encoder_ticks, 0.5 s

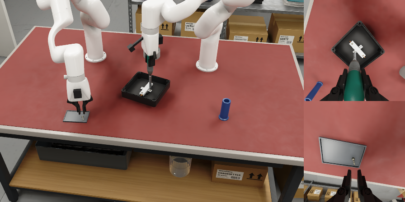R joints -30 27 40 120 -29 29 -167, 600 -241 831, 19 7 -98, -28 96 1, 13. L joints -57 31 109 123 -31 70 5, 391 50 992, 1 -1 -100, -87 -50 -1, 30. Camera 1718 254 1869, -76 -11 -64, -15 99 0
1701,2360,2501,3416,1713,2383,146,13,1394,2397,3283,3447,1691,2845,2106,30

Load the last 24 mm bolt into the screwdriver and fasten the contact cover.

1704,2365,2497,3414,1705,2378,143,13,1394,2397,3284,3446,1692,2846,2106,0
